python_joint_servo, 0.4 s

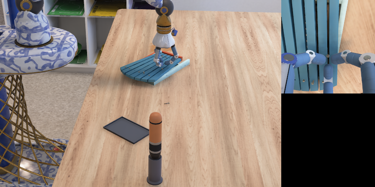R joints -1 51 -1 83 2 46 59, 602 6 55, 0 0 -100, 51 -86 0, 12, tips 0 -14 132, 12 7 133, -12 7 133. Torso joints 521. Base. Camera 632 -1795 903, -6 87 -48, 100 7 0
arm.servo_j([-0.022, 0.889, -0.020, 1.450, 0.026, 0.803, 1.029])
arm.gripper.move(0.012)
arm.move_thumb(0.000, -0.014, 0.132)
arm.move_index(0.012, 0.007, 0.133)
arm.move_middle(-0.012, 0.007, 0.133)
torso.move(0.521)
base.move(0.000, 0.000, 0.000)

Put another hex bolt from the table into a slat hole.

arm.servo_j([-0.020, 0.899, -0.020, 1.449, 0.026, 0.796, 1.027])
arm.move_index(0.012, 0.007, 0.132)
